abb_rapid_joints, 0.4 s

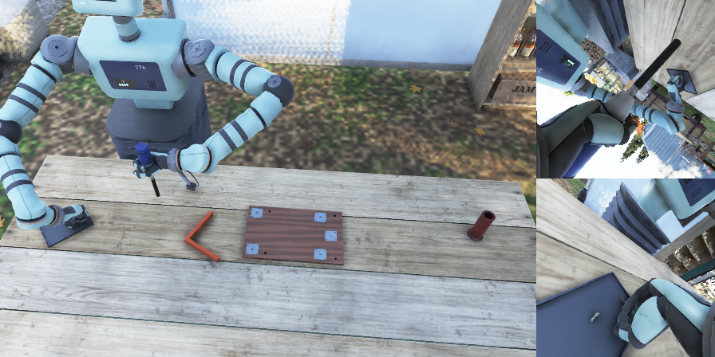R joints 71 40 -70 64 145 -104 -79, 497 -149 761, 0 0 -100, -80 60 0, 0, tips 14 32 91, 16 43 92, 6 36 61. L joints 84 78 -85 113 3 42 -36, 488 85 1027, 62 -78 -6, 78 62 11, 0, tips 31 -55 86, 17 -30 60, 5 -28 60. Torso joints 203. Base. Camera 1201 517 1905, -63 -5 -77, -7 100 0
T_ROB_R: MoveAbsJ [71.3,39.5,-70.4,63.5,144.7,-103.9,-78.7], vmax, fine, tool0;
T_ROB_R: g_MoveTo 0.0;
T_ROB_R: Set_thumb [14.4,32.3,90.5];
T_ROB_R: Set_index [15.9,43.5,91.8];
T_ROB_R: Set_middle [5.7,36.5,60.9];
T_ROB_L: MoveAbsJ [83.9,78.2,-84.7,112.9,3.0,42.3,-36.3], vmax, fine, tool0;
T_ROB_L: g_MoveTo 0.0;
T_ROB_L: Set_thumb [30.9,-54.8,85.7];
T_ROB_L: Set_index [16.6,-29.6,59.9];
T_ROB_L: Set_middle [5.1,-28.3,59.7];
Set_torso [203.0];
Set_base [0.0,0.0,0.0];

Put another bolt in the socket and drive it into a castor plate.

T_ROB_R: MoveAbsJ [71.2,39.5,-70.3,63.5,144.7,-103.9,-78.8], vmax, fine, tool0;
T_ROB_R: Set_thumb [14.4,34.5,89.6];
T_ROB_R: Set_index [15.8,41.9,91.0];
T_ROB_R: Set_middle [5.7,36.5,58.9];
T_ROB_L: MoveAbsJ [84.3,78.3,-84.9,113.0,2.9,42.2,-35.8], vmax, fine, tool0;
T_ROB_L: Set_thumb [27.7,-62.9,80.6];
T_ROB_L: Set_index [17.7,-36.6,43.9];
T_ROB_L: Set_middle [4.2,-37.3,47.7];
